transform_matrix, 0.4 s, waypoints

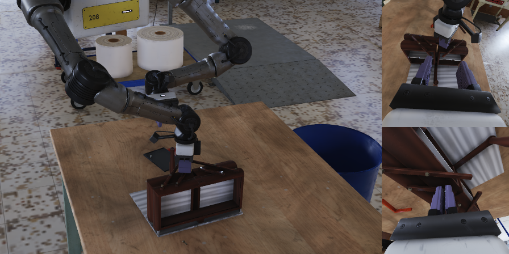R 468 36 183, 0 0 -100, -79 62 0, 6. L 309 81 275, 90 -25 -36, -27 -96 0, 54. Base. Camera 1778 -906 1174, -71 52 -46, 58 81 2
right matrix: -0.617 -0.787 0.002 0.468 -0.787 0.617 0.003 0.036 -0.003 0.000 -1.000 0.183; gripper: 0.006
left matrix: 0.349 -0.273 0.896 0.309 -0.101 -0.962 -0.253 0.081 0.931 -0.002 -0.364 0.275; gripper: 0.054
base: 0.000 0.000 0.000

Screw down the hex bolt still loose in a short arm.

right matrix: -0.998 0.063 0.003 0.468 0.063 0.998 0.001 0.036 -0.003 0.001 -1.000 0.183; gripper: 0.000
left matrix: 0.350 -0.273 0.896 0.309 -0.101 -0.962 -0.254 0.081 0.931 -0.002 -0.364 0.274
